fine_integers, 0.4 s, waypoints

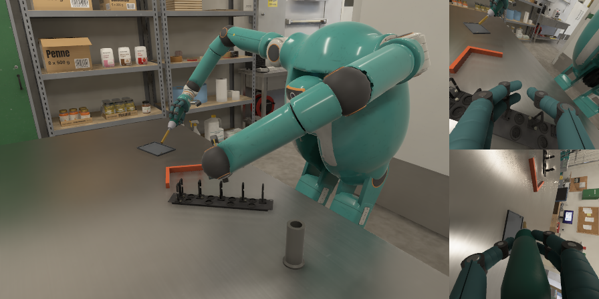R 352 -575 865, 68 55 -48, 35 33 88, 25, tips 0 -22 145, 12 19 146, -12 21 146. L 438 -8 864, -52 -71 -47, -85 48 23, 8, tips 0 13 146, 12 -12 147, -12 -13 147. Base. Camera 889 732 1259, -48 -80 -36, -85 52 -2
35181,-57544,86544,9831,21592,12543,2531,0,-2226,14501,1152,1884,14605,-1151,2147,14587,43801,-815,86394,11746,-17239,4128,817,0,1312,14563,1151,-1172,14671,-1151,-1259,14671,0,0,0

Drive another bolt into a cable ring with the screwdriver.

33421,-57963,83428,9914,20846,13483,1044,0,428,13367,1152,119,13931,-1151,-229,13588,43803,-751,86402,11657,-17291,4073,919,0,1326,14566,1152,-1184,14699,-1152,-1311,14760,22,45,0
